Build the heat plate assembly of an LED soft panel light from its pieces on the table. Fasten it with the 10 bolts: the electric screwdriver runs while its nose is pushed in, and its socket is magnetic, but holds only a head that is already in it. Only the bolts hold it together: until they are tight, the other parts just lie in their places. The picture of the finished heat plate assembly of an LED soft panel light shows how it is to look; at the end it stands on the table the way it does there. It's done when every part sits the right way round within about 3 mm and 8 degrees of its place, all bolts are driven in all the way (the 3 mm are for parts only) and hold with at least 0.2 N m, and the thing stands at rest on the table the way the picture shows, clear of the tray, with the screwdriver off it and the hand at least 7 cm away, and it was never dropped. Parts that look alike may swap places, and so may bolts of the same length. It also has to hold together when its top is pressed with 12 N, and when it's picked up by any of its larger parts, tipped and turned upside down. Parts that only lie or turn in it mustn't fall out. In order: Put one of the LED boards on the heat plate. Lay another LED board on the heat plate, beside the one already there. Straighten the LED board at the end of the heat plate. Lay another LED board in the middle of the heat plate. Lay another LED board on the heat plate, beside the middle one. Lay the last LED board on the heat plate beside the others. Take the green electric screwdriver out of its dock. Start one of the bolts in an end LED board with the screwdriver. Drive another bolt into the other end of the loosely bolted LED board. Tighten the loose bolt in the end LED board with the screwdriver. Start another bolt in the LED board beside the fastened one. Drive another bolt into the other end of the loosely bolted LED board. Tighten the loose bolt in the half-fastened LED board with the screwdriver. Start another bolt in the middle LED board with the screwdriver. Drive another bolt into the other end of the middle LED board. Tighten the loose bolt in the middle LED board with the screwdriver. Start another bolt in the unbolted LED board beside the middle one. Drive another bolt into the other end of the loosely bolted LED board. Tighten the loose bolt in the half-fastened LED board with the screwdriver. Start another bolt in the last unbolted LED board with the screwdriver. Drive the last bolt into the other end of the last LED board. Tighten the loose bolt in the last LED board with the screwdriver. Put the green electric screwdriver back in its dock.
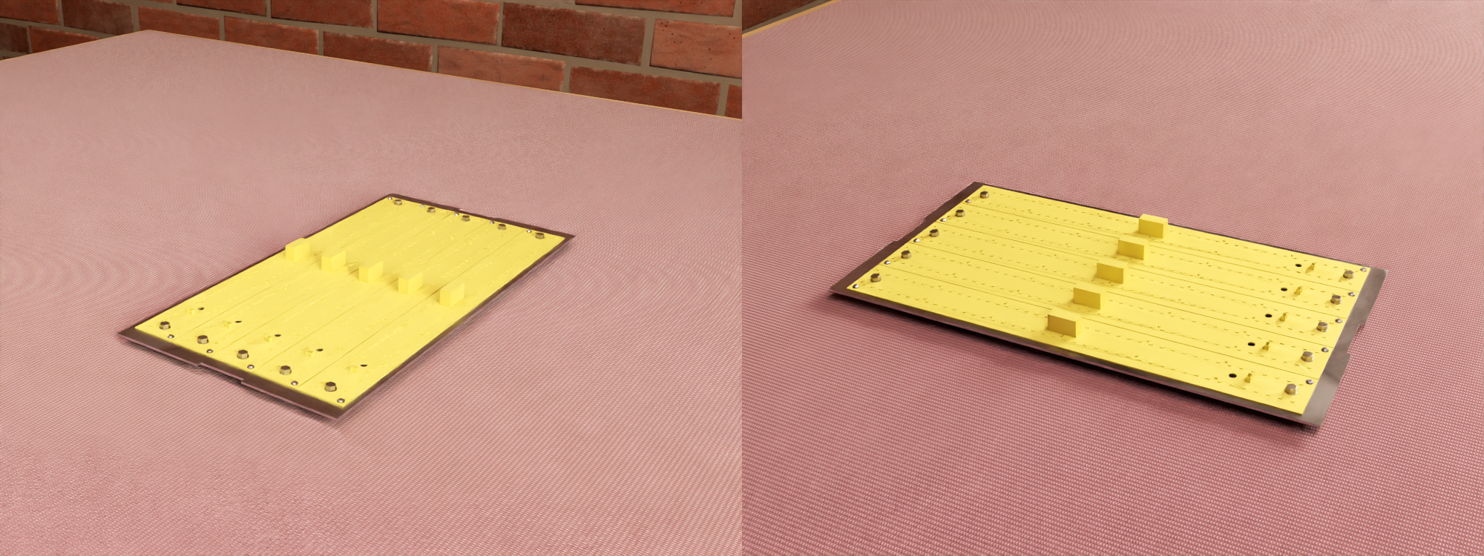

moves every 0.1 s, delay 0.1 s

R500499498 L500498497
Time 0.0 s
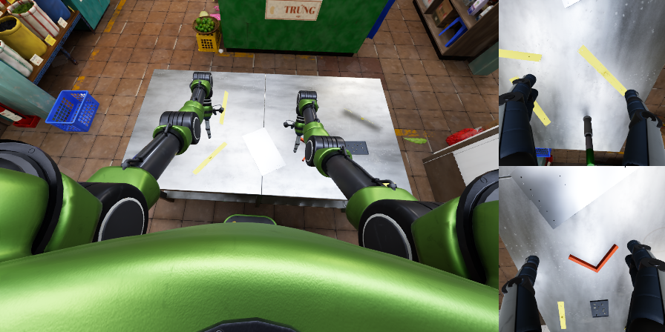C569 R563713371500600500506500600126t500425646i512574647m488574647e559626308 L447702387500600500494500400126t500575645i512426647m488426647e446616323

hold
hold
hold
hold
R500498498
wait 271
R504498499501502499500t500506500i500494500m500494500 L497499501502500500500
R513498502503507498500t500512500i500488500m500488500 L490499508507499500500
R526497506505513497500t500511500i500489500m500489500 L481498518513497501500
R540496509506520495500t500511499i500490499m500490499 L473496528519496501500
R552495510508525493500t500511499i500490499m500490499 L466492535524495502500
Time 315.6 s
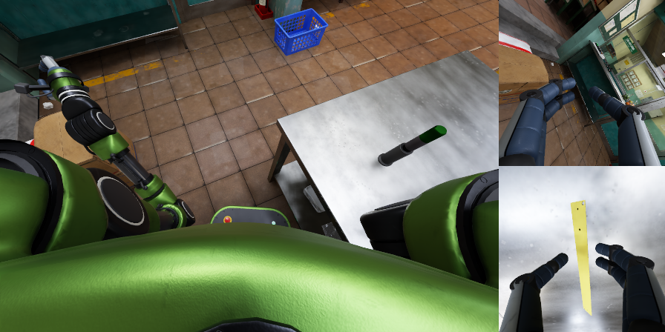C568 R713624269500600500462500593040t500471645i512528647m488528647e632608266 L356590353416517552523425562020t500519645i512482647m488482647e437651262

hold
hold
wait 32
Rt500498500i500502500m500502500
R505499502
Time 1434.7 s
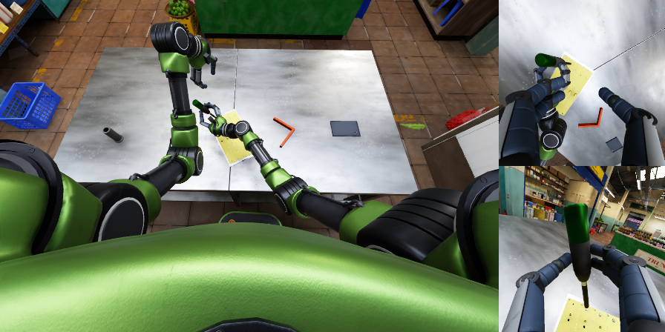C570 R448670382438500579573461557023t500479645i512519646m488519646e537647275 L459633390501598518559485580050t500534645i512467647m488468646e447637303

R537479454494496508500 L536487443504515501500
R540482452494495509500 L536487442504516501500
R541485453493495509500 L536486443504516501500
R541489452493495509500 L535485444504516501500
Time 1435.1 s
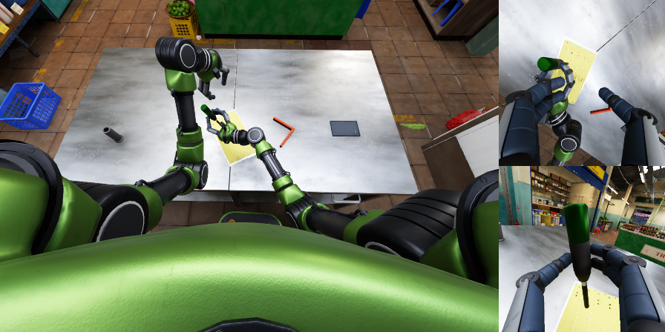C570 R460664368435500576573472563023t500479645i512519646m488519646e546653261 L471628372503597524572481567050t500534645i512467647m488468646e450643294

R540494451493495509500 L534486444504516501500
R538500450493495510500 L531488447504515500500
R537505451493495510500 L527488452504513500500
R536509454494496509500 L523490461503511500500
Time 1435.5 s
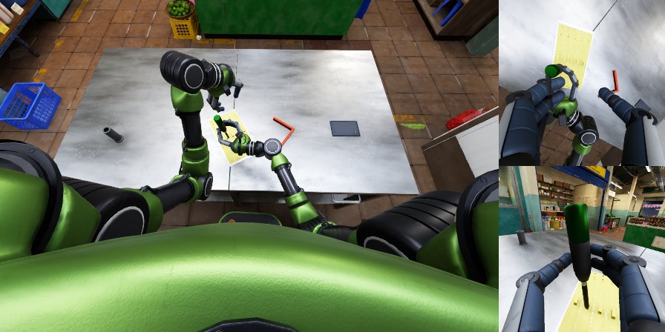C569 R473662351430500572571486569023t500479645i512519646m488519646e555655245 L482624354507596528583479552050t500534645i512467647m488468646e454647286

R535511457494496508500 L518492469502509500500
R530513463495497507500 L513494480501506500500
R524513470496497506500 L507497489
R515515480497498505500
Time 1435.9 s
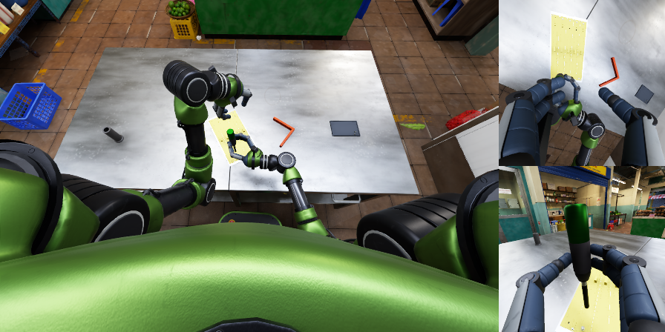C569 R485666338427499569569497573023t500479645i512519646m488519646e559655231 L488621345509595530587478543050t500534645i512467647m488468646e456648283

R508516490
R502514496 L500499499
hold
hold
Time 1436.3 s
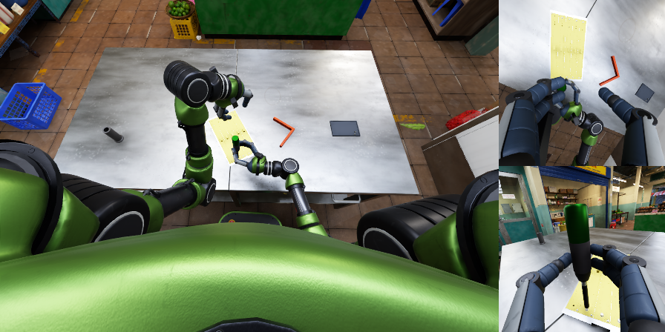C569 R487671334426498568568501574023t500479645i512519646m488519646e559654227 L488621345509595530588478543050t500534645i512467647m488468646e456648282

hold
R500499499
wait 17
Ri500483493
hold
hold
hold
hold
hold
hold
hold
hold
Rt500521491
hold
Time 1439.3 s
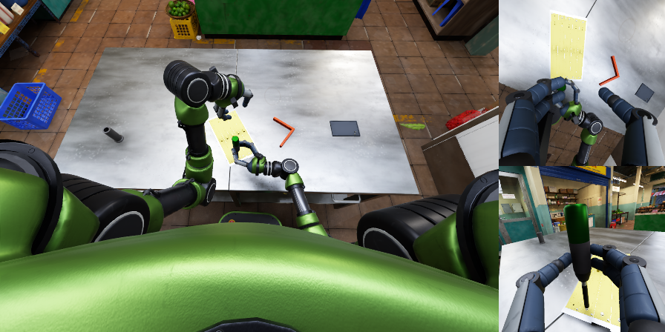C569 R487671334426498568568501574023t500479645i512519646m488519646e559654227 L488621345509595530587478543050t500534645i512467647m488468646e456648283

hold
R500500499t500521492
R498502500
R498503500
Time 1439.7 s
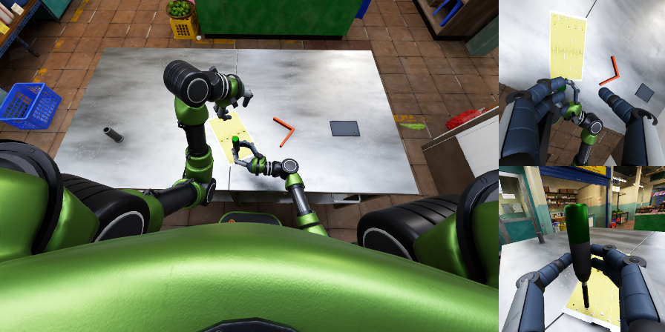C569 R487672334426498568568501574023t500479645i512519646m488519646e559654227 L488621345509595530587478543050t500534645i512467647m488468646e456648283

R499503500
R500503500
R501502500
R501501499
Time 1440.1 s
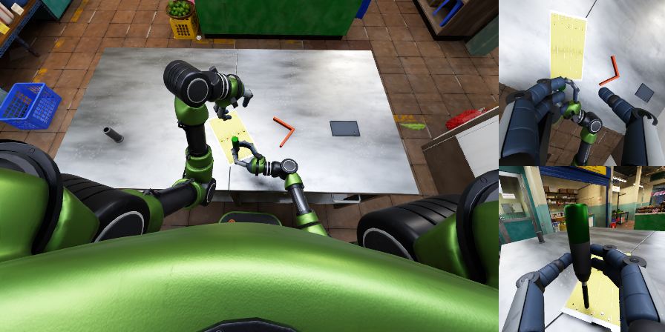C569 R487673334426498568568501574023t500479645i512519646m488519646e559654228 L488621345509595530587478543050t500534645i512467647m488468646e456648283

R501500499
R501501499
hold
R500501499
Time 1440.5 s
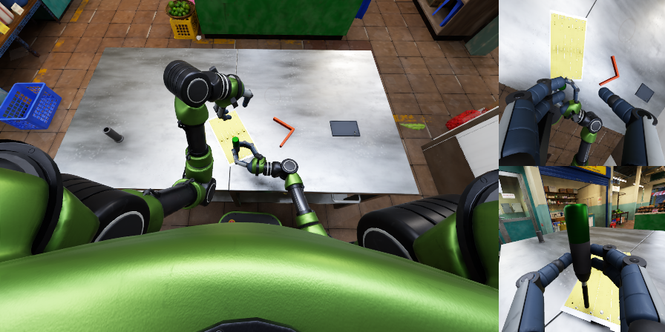C569 R487674334426498568568501574023t500479645i512519646m488519646e559654228 L488621345509595530587478543050t500534645i512467647m488468646e456648283

R500501499
R499501499
hold
hold
